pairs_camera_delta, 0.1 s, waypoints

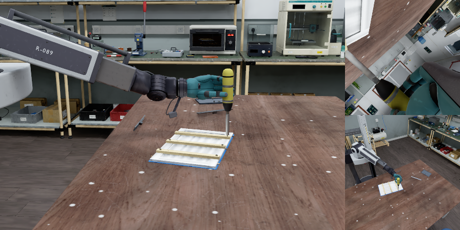R 176 -68 1211, 80 11 -59, 60 -14 79, 27, tips 14 23 122, 20 65 123, 3 64 123, -13 64 120, -28 61 108. Base. Camera 1165, 0 -97 -26

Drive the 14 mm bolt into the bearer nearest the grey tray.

position x=-1 y=+2 z=+1 rotation rx=+0.1 ry=-0.1 rz=+0.2 grip=-14 thumb thumb_x=+2 thumb_y=+39 thumb_z=-17 index index_x=+0 index_y=-18 index_z=-5 middle middle_x=+1 middle_y=-15 middle_z=-6 ring ring_x=+1 ring_y=-6 ring_z=-2 little little_x=+1 little_y=+0 little_z=+0 | base forward=+0 left=+0 turn_left=+0.0
